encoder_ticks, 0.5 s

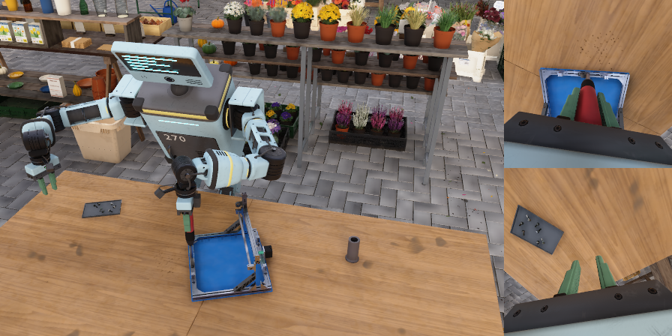R joints 102 64 -61 101 -95 103 -36, 501 -396 162, 0 1 -100, 94 -33 0, 30. L joints 115 35 -75 89 84 -100 157, 574 196 172, 5 0 -100, -97 -26 -5, 31. Torso joints 367. Base. Camera 1747 778 1190, -81 -25 -53, -28 96 -2
3211,2778,1348,3194,964,3221,1634,30,3355,2447,1190,3061,3001,910,3840,31,367,0,0,2048

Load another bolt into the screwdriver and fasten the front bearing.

3213,2776,1348,3192,964,3222,1634,30,3348,2449,1187,3062,2995,917,3836,0,367,0,0,2048
